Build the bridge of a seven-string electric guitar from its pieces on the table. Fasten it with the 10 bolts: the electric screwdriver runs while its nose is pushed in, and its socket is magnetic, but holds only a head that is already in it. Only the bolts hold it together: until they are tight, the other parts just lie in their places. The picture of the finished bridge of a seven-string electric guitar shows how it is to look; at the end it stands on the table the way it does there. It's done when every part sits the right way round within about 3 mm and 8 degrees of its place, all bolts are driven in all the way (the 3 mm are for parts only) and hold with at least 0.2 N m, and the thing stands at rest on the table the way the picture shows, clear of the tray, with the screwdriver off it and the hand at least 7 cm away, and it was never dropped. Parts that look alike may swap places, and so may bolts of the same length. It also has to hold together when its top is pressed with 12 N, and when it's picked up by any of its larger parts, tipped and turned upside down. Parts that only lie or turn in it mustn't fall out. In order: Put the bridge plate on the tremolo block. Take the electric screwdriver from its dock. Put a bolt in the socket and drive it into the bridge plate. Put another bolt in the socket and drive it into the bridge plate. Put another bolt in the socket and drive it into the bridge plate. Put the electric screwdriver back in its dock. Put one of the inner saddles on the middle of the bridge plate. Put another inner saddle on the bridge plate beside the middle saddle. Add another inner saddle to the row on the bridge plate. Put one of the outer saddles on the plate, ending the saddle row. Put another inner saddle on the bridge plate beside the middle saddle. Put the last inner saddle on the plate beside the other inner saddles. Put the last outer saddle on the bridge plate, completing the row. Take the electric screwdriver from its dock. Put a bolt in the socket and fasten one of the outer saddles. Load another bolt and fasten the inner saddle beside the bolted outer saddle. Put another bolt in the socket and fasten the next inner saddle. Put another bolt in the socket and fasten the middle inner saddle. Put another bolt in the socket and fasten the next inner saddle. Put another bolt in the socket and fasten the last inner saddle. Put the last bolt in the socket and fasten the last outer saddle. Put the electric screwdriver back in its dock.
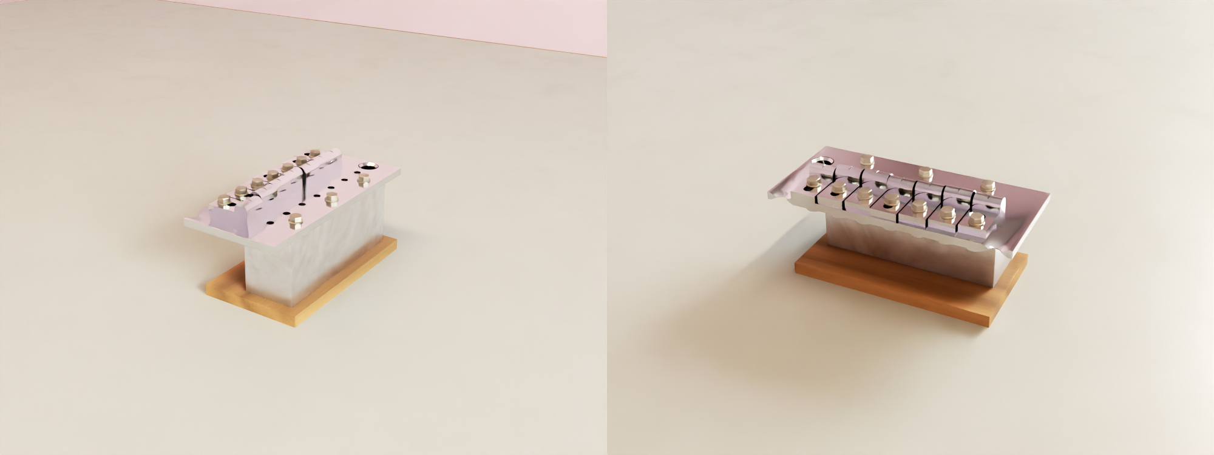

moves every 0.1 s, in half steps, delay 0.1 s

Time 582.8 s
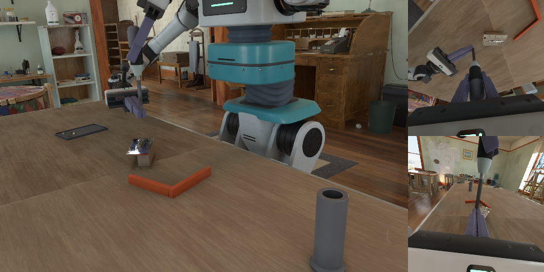C518 R457561479543517411410501457001e444528608 L452523478451586490518499402034e522479420

hold
R500498500
hold
hold
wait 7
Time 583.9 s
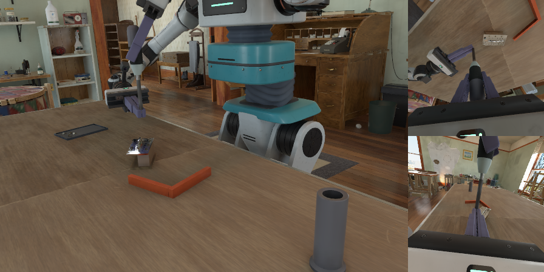C518 R457560479543516411410501457001e444528608 L452523478451587490518499402034e522479420

hold
hold
hold
hold
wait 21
